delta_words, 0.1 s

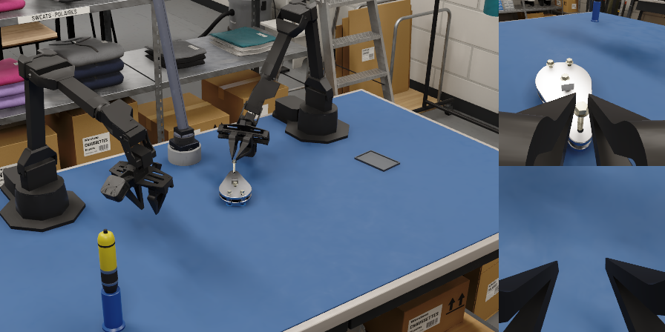R -225 878 1519, 9 98 16, 86 1 -51, 40. L -31 942 1921, -25 37 -90, -97 -2 26, 10. Camera 1016, 0 45 89, 100 -1 0

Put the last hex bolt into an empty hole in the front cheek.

R right 0 tipaway 0 L down 3 tipnear 1 close 4
